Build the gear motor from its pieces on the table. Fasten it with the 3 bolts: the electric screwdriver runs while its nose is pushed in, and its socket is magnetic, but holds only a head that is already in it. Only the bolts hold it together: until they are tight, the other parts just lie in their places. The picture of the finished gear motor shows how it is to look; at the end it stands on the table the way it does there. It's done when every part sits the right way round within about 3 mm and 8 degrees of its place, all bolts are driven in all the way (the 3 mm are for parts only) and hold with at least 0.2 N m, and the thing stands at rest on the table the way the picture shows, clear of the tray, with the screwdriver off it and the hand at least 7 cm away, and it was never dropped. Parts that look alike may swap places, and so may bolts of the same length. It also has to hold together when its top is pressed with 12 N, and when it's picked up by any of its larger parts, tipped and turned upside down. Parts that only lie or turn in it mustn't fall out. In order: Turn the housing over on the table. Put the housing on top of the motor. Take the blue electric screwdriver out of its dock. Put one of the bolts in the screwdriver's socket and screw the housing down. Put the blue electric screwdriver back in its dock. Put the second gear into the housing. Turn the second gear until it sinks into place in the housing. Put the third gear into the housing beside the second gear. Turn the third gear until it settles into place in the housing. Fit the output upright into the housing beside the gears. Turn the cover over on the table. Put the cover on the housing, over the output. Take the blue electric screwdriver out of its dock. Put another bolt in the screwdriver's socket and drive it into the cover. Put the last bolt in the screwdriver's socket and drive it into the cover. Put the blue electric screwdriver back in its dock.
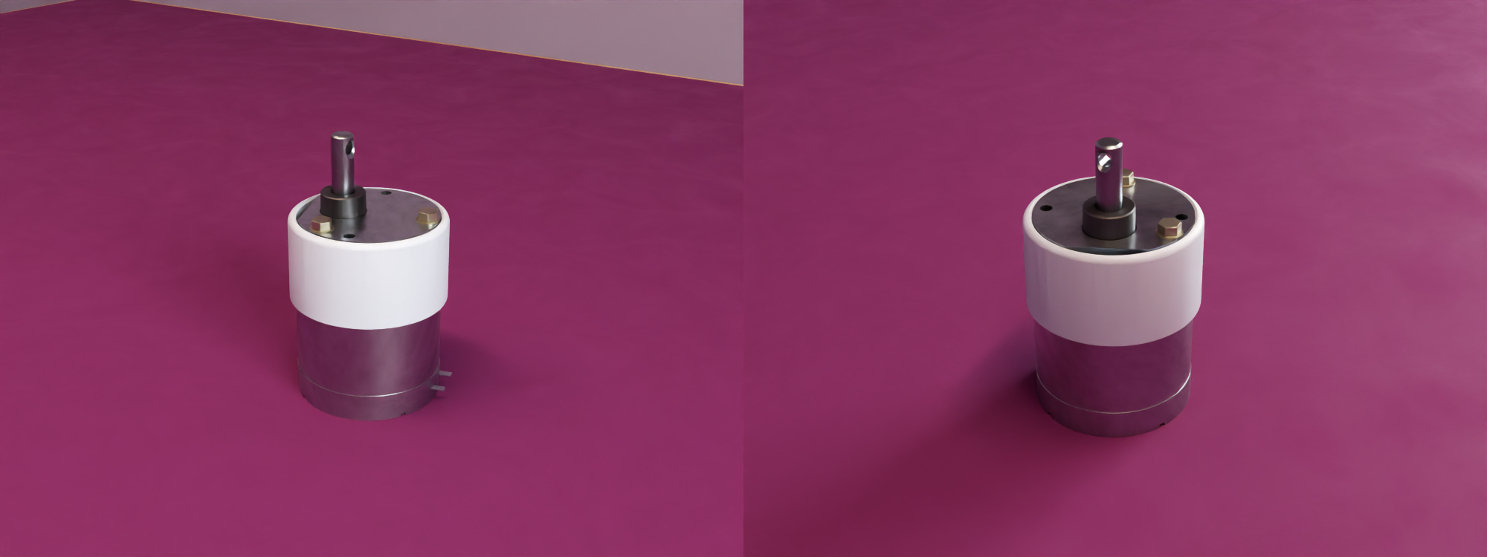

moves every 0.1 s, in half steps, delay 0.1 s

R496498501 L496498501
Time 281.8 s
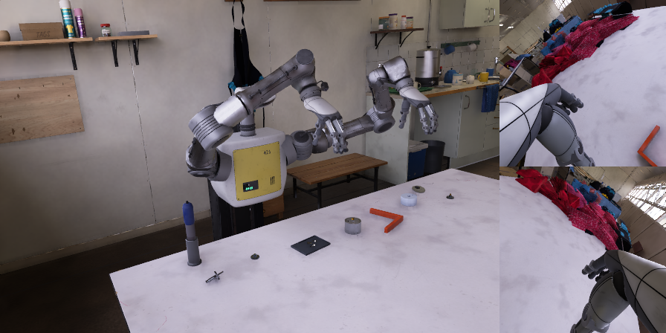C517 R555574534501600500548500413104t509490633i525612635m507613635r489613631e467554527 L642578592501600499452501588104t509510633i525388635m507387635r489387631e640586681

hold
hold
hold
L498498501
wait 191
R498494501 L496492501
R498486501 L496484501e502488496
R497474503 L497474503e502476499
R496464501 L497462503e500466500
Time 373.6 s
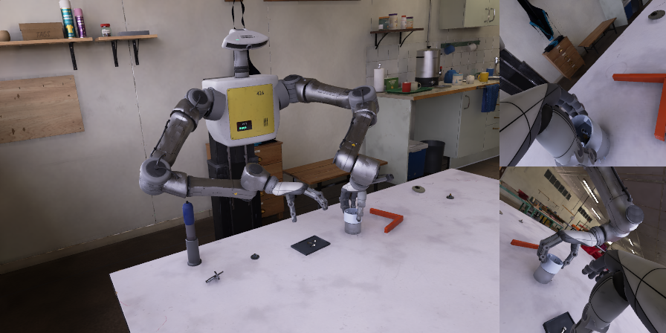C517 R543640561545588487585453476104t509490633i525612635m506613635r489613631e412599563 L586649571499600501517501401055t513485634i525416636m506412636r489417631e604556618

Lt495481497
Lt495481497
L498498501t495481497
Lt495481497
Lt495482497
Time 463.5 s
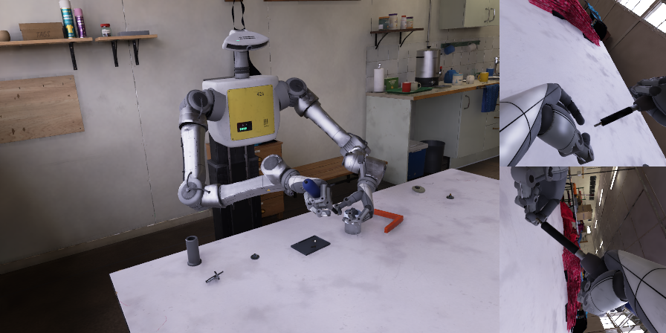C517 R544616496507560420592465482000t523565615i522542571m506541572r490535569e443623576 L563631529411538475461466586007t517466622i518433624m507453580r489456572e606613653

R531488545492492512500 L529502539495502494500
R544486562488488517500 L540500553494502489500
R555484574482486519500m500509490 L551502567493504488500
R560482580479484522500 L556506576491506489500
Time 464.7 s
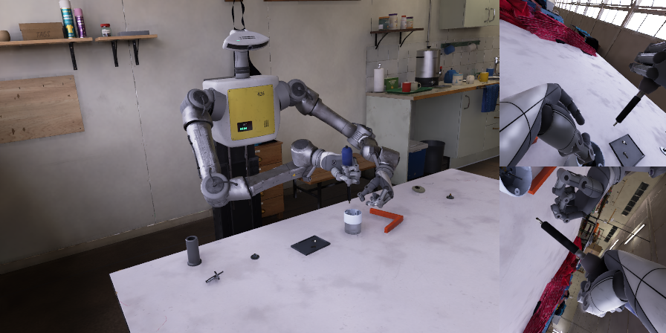C517 R578606539518524404598500518000t523565615i522542571m506541572r490535568e461620577 L594637569420554473463492592007t517466622i518433624m507453580r489456572e623609693

R539488556482488507500m500509491 L527546540491504492500
R534490549484488505500 L517546527494504492500e497506518
R529494543485490504500 L508538517495502494500
R527498537487490503500 L502522509
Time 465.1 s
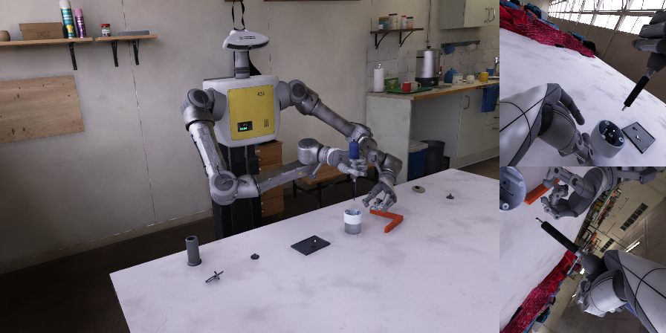C517 R587604550525511404596508526000t523565615i522542571m506541572r490535568e468619578 L599647577423557472465499594007t517466622i518433624m507453580r489456572e623610702

R522508531490492503500 L498508504499500498500
R513520520494496502500r498512491
R504528512498498501500
R498528507500498500500
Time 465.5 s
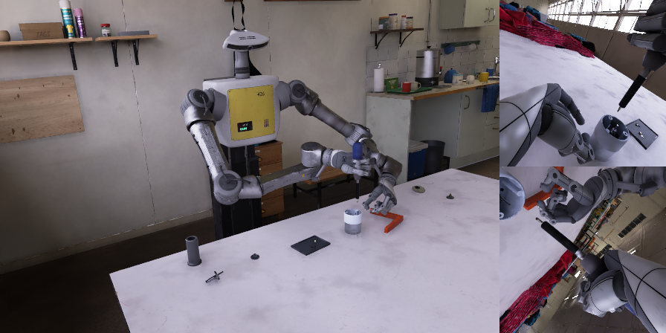C517 R591607555528505404595512529000t523565615i522542571m506541572r490535568e471619580 L599649577423557471466501594007t517466622i518433624m507453580r489456572e622611703

R497522503
R496514501
hold
hold
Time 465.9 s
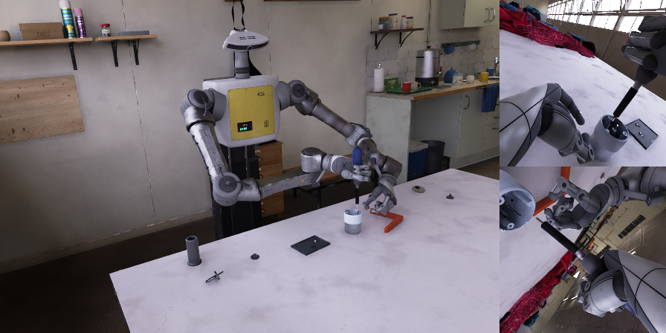C517 R591612556529504404595512529000t523565615i522542571m506541572r490535568e470622582 L599649577423558472466501594007t517466622i518433624m507453580r489456572e622611703

R497496500
hold
hold
hold
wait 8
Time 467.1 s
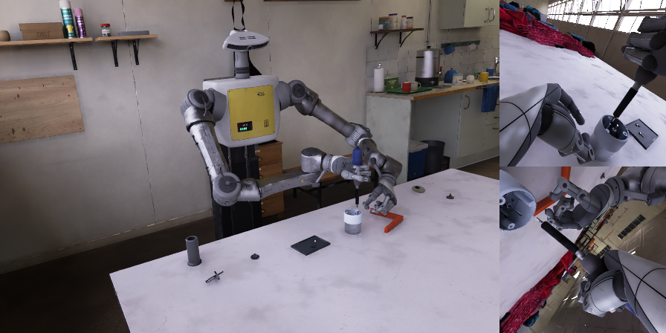C517 R591612556529504404595512529000t523565615i522542571m506541572r490535568e470622582 L599649577423558472466501594007t517466622i518433624m507453580r489456572e622611703

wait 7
Rr499512491
hold
hold
hold
Rm499509491
hold
hold
hold
hold
hold
hold
R497500500502500499500r498512490
R496506501499500496500
R496512501498500494500e494506505
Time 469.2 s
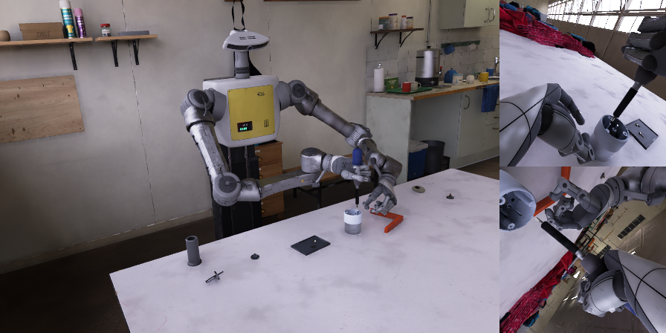C517 R591612556529504404595512529000t523565615i522542571m506541572r490535568e470622582 L599649577423558472466501594007t517466622i518433624m507453580r489456572e622611703

R494518502498500491500
R491522502498500491500m500509490
R490524503499500493500
R491520502499500496500
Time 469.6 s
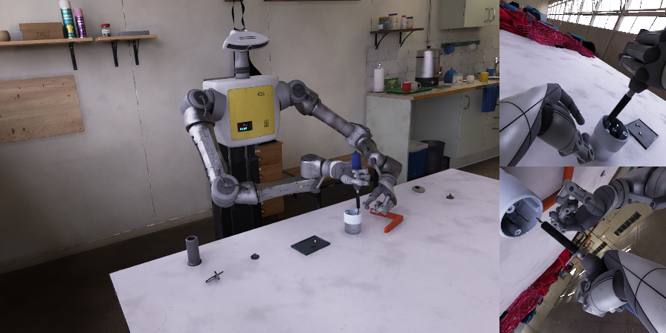C517 R591616556529501404595507529000t523565615i522542571m506541572r490535568e468624584 L599649577423558472466501594007t517466622i518433624m507453580r489456572e622611703

R491522502499500496500
R491518502501500494500
R493514501
R496504501500498497500r499512491
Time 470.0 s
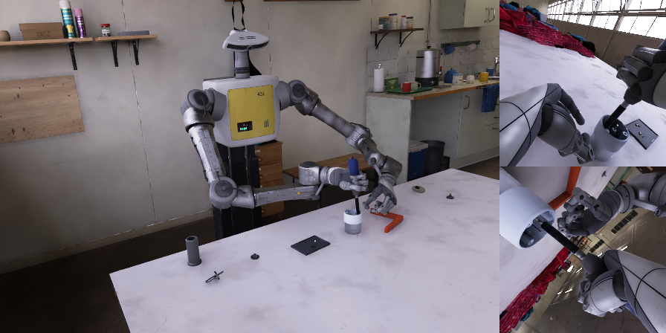C517 R589620556529499404596504529000t523565615i522542571m506541572r490535568e466627587 L599649577423558472466500594007t517466622i518433624m507453580r489456572e622611703

hold
Rm500509491
hold
hold
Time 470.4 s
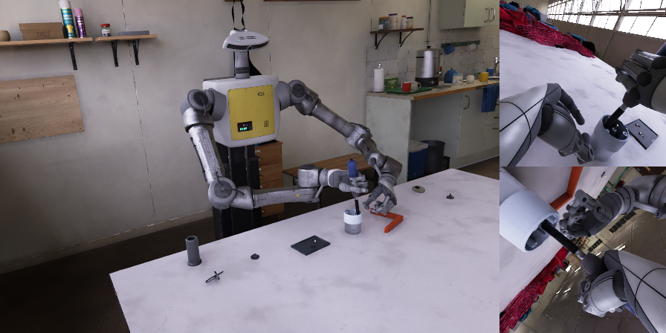C517 R589621556530498405595503530000t523565615i522542571m506541572r490535568e465627587 L599649577423558472466501594007t517466622i518433624m507453580r489456572e622611703

hold
hold
hold
hold
Rr498512491
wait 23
R497498503
R495498504500502500500
R495500504499502498500
hold
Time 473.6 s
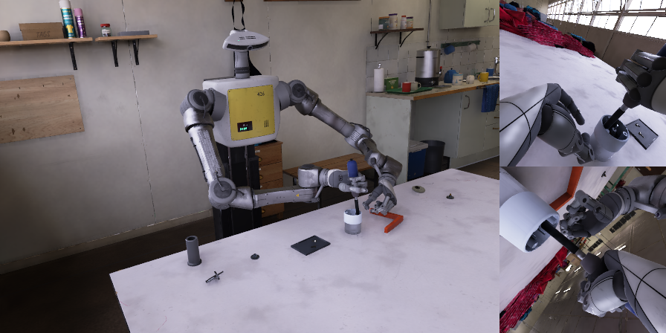C517 R589621556529497404596503529000t523565615i522542571m506541572r490535568e465628587 L599649577423558472466500594007t517466622i518433624m507453580r489456572e622611703

R497500500
hold
R497498500
R497498500
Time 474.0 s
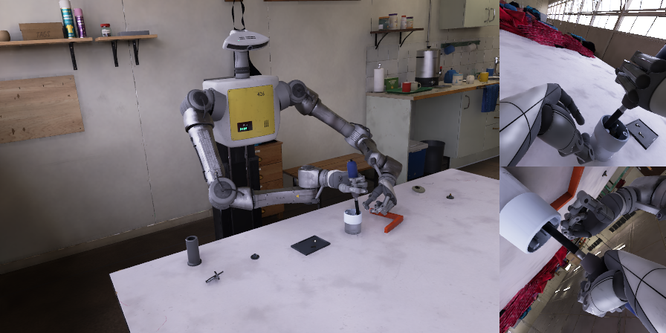C517 R589622556529497404596503529000t523565615i522542571m506541572r490535568e465628587 L599649577423558472466500594007t517466622i518433624m507453580r489456572e622611703

Ri501507488
R496498501r499512490
hold
R494498502
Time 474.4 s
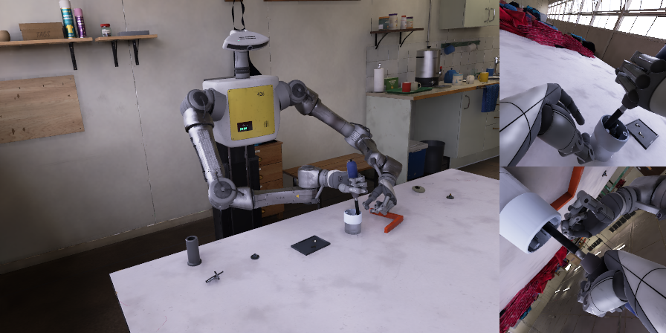C517 R589622556529497404596503529000t523565615i522542571m506541572r490535568e465628587 L599649577423558472466501594007t517466622i518433624m507453580r489456572e622611703

hold
Rm499509491
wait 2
Rr498512491
R496498501
R496500501
R500500500501500504500
R504500499501500507500i500507488m500509491
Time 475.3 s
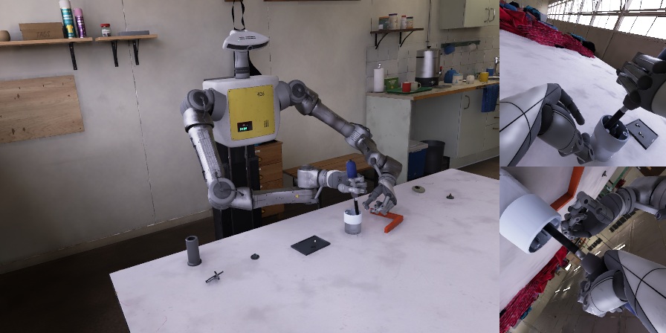C517 R588622556529497404596502529000t523565615i522542571m506541572r490535568e464628588 L599649577423558472466501594007t517466622i518433624m507453580r489456572e622611703

R509502498502498509500
R509502498502498509500
R509502498502500509500
R507502499502500509500
